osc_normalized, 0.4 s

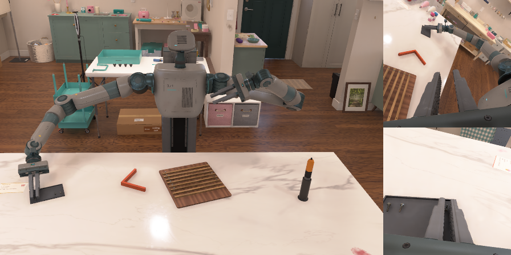R 700 -669 779, 85 25 -47, 28 -96 0, 10. L 434 158 1151, -1 -91 -42, -70 -29 65, 24. Base. Camera 1974 -41 1775, -89 5 -45, 5 100 3

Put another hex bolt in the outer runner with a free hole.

[0.001, 0.001, 0.002, 0.000, 0.000, 0.000, 0.99, 0.007, 0.001, 0.001, 0.000, 0.000, 0.000, 0.62, 0.000, 0.000, 0.000]
